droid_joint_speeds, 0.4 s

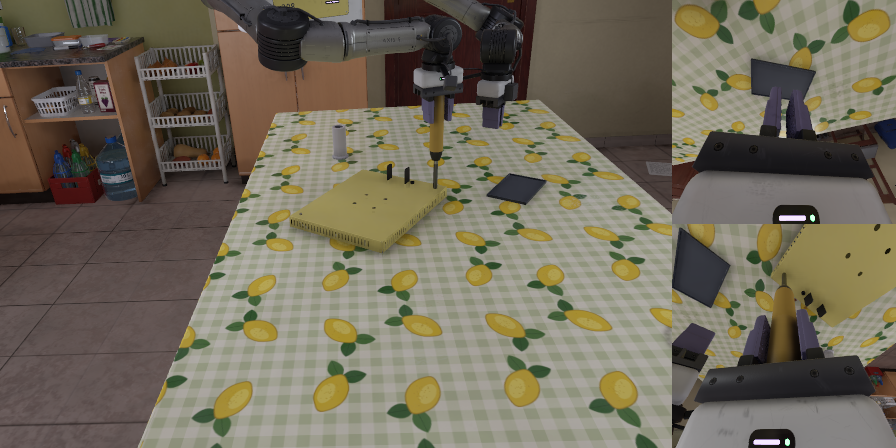R joints 72 0 -89 82 72 -88 -87, 478 112 208, 1 0 -100, -20 -98 0, 31. L joints 42 47 -54 105 60 -95 -106, 481 271 164, 0 0 -100, -46 89 0, 11. Torso joints 416. Base. Camera 1439 -606 571, -80 38 -47, 45 89 -6

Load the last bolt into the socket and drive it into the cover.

[0.04, 0.00, 0.04, 0.02, 0.04, -0.05, 0.01, 1.00, 0.00, 0.00, 0.00, 0.00, 0.00, 0.00, 0.00, 0.89, 0.000, 0.000, 0.000, 0.000]
